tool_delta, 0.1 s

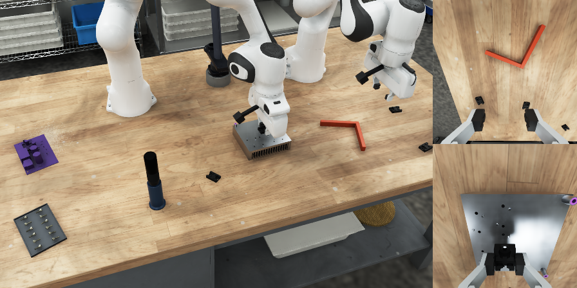R 156 841 993, 0 100 0, -35 0 94, 24. L 520 728 1034, 0 100 -1, -30 1 95, 52. Camera 917, 0 68 74, 100 0 0

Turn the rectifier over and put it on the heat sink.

R501499505501501500476 L500500500
